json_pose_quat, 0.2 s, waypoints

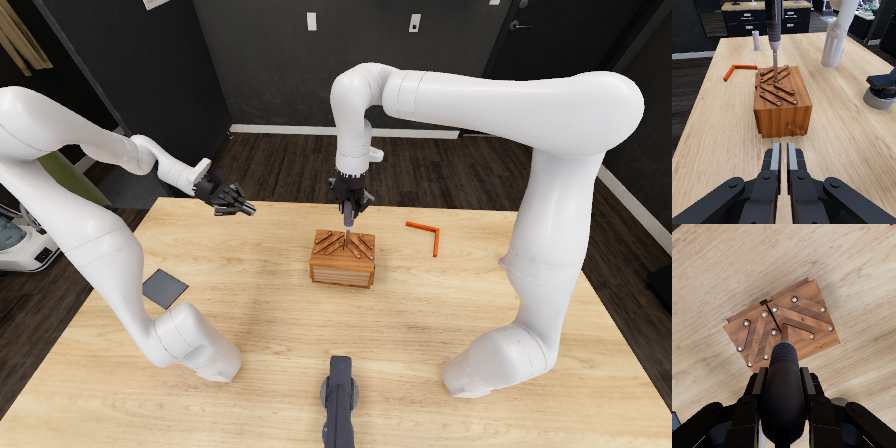R 391 -4 1073, -1 1 -100, -50 -86 -1, 29. L 426 301 1019, -15 -87 -47, -98 18 0, 5. Camera -84 4 1581, 64 4 -77, 6 -100 0
{"right": {"position": [0.391, -0.004, 1.073], "rotation": [0.005, -0.966, 0.260, 0.006], "gripper": 0.029}, "left": {"position": [0.426, 0.301, 1.019], "rotation": [0.395, 0.550, -0.657, 0.331], "gripper": 0.005}}

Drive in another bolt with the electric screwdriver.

{"right": {"position": [0.392, -0.004, 1.069], "gripper": 0.019}, "left": {"gripper": 0.007}}
